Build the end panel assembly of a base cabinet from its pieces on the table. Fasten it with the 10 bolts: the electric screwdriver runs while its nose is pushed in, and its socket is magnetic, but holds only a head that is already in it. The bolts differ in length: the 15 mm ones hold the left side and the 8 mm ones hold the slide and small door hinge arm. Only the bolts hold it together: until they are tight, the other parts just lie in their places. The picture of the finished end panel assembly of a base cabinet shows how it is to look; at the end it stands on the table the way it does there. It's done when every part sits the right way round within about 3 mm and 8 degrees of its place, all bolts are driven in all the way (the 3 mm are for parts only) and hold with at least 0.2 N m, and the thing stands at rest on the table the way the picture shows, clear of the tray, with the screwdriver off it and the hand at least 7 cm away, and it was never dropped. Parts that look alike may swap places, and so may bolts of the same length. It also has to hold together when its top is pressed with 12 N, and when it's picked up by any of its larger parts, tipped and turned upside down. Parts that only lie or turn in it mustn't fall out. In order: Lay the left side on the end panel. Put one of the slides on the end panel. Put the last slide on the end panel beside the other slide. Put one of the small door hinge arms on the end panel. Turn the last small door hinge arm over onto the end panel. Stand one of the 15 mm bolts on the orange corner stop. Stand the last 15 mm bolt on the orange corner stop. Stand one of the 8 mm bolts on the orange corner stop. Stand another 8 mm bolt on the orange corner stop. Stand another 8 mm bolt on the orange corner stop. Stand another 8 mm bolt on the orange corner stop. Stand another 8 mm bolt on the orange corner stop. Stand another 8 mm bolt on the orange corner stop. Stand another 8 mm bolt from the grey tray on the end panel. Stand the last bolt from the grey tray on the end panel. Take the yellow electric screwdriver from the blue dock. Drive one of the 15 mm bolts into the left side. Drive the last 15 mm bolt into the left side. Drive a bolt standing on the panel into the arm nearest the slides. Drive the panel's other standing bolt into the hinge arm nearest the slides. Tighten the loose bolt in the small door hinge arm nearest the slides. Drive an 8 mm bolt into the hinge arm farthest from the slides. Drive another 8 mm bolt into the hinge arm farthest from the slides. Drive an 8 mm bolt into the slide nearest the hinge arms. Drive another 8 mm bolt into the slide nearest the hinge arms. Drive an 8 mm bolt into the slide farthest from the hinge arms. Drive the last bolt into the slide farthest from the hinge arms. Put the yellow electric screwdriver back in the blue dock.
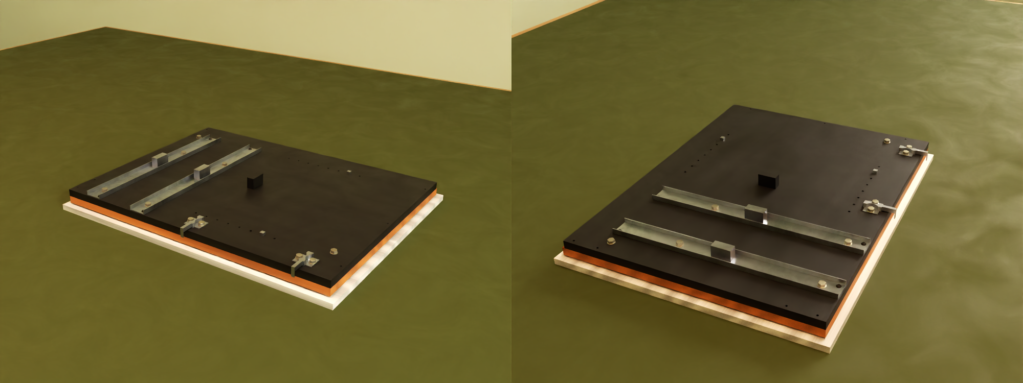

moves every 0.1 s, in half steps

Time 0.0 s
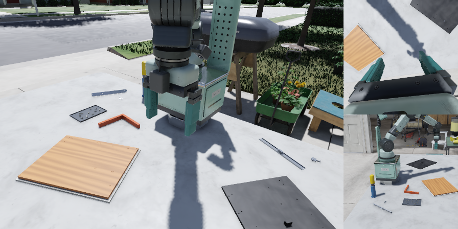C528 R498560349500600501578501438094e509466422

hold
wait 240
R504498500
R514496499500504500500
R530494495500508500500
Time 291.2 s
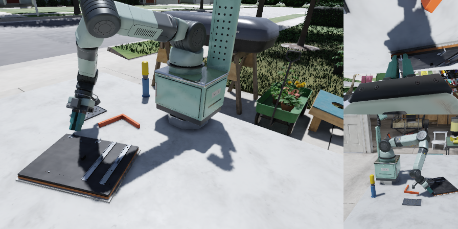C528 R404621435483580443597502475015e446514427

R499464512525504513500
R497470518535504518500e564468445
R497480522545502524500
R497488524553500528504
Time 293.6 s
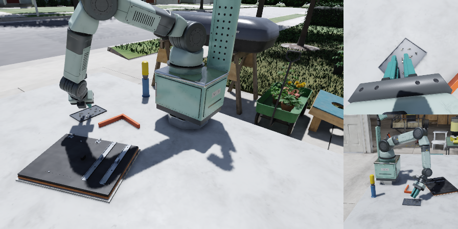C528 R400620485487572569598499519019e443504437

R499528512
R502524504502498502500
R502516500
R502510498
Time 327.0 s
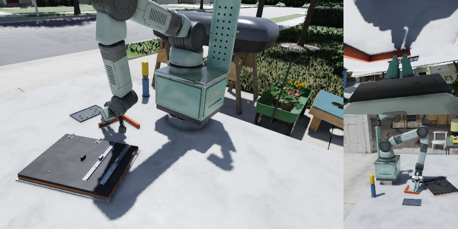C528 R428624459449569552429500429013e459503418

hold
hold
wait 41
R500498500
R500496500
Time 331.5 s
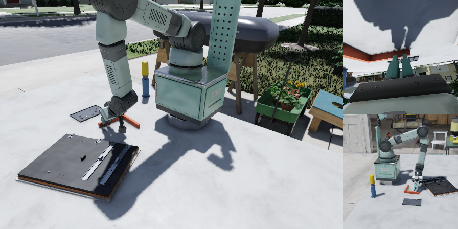C528 R428624459449569552429500429013e459503418

R500490502
R500482500
R498474500498500500500
R498468502494502498500
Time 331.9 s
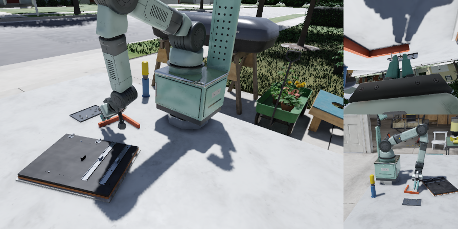C528 R428619459449569551429499430013e460499420

R498468506484506493500
R498472510474510491500
R497480514464514490500
R493486518454518490500
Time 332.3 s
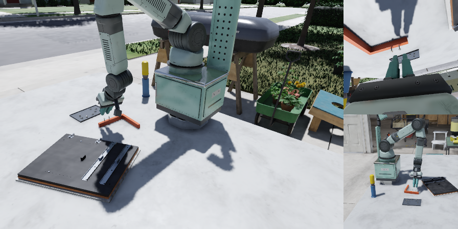C528 R427614461456580541424492435013e457486432

R489490522448522488506
R487494525451524484500
R482496535455524478500
R478496543461520468500
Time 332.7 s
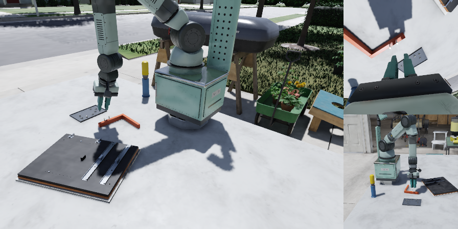C528 R424613468475596513411483457019e449476461

R476498549468514459500
R472498551472506453500
R472500551472502451500
R476502549466500454500
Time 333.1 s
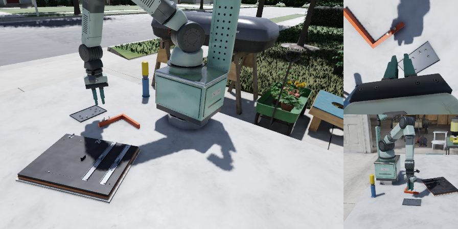C528 R418612479510599492407506463019e445479467

R480504549456500460500
R482506539447502472500
R485508533443506483500
R487512525442508491500
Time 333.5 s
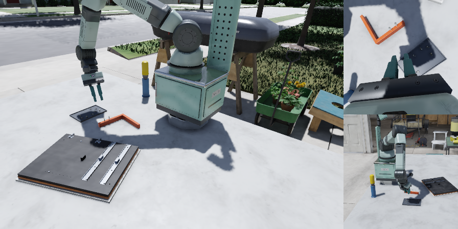C528 R414614487526585454408508462019e436492490

R489514520450508496500
R491520516464508498500
R494526510476506499500
R498532504488504499500
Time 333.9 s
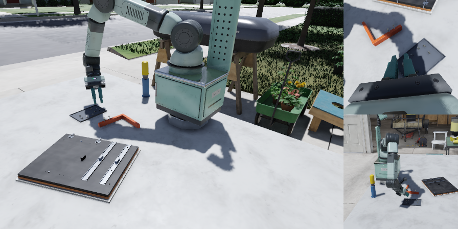C528 R413619490525571434406501466019e433505508

R500534502496502500500
R500528500
R498522500
R500516500
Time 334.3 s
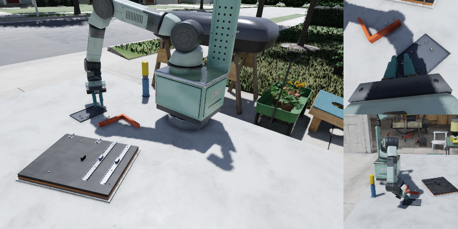C528 R413624490525570433406501466019e432511510

R500508500
hold
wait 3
R500502500
hold
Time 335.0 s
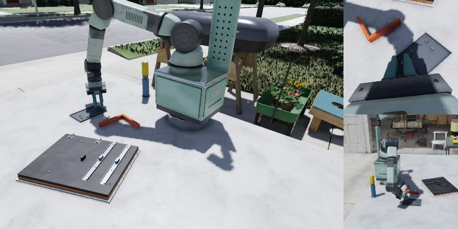C528 R413625490524570433406501466019e432512510

R500500500
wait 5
R500500500500500500497
hold
hold
R500500500500500500497
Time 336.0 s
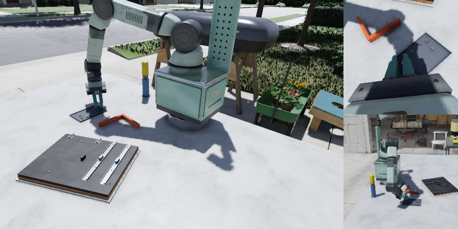C528 R413625490524570433406501466015e432512510

R500500500500500500497
hold
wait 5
R500504500
R500508500500502500500
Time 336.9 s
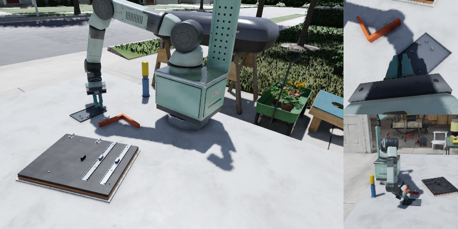C528 R413625490524570433406501466013e432512510

R500508500500504500500
R500508500
R500506500500502500500
R498504500
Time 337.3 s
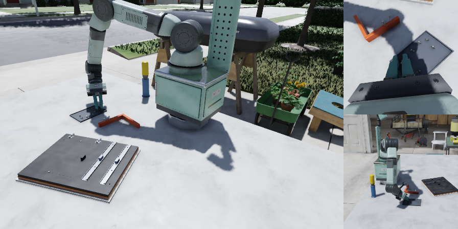C528 R413627490523570433405501468013e432513510

hold
R500502500
R500504500
R500504500
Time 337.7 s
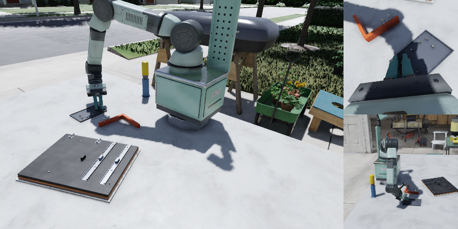C528 R413627490523570433405501468013e431514510

R500500500
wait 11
R500500500500500500497
hold
R500500500500500500497
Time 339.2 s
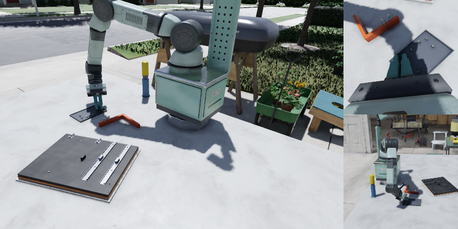C528 R413627490523570433405501468010e431514510

hold
R500500500500500500497
hold
hold
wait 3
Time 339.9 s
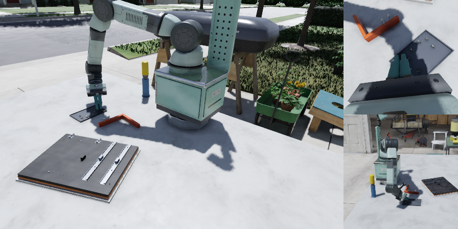C528 R413627490523570433405501468006e431514510

hold
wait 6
R500494500
R500484498
R500472498
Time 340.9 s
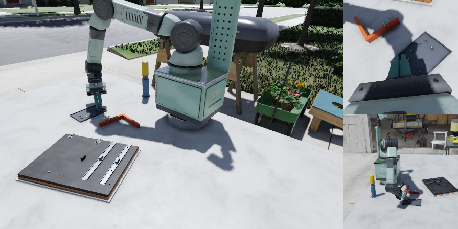C528 R412625490523570433405500468006e432512510

R504460498502498500500
R508456496510496498500
R510458492522494497500
R513464489534490497500
